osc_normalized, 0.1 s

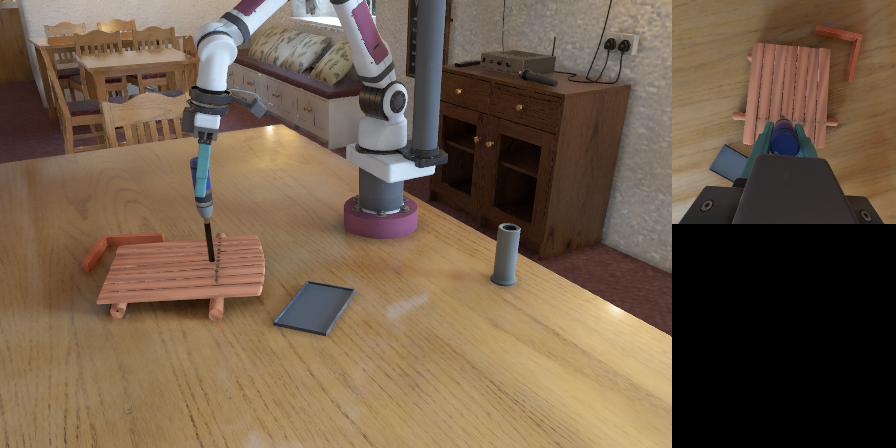R 423 70 195, 18 -9 -98, -35 -94 3, 30. Camera 664 1038 550, -43 -81 -41, -88 47 -1

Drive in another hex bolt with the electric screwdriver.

[-0.003, -0.006, 0.002, 0.000, 0.000, 0.000, 0.49]
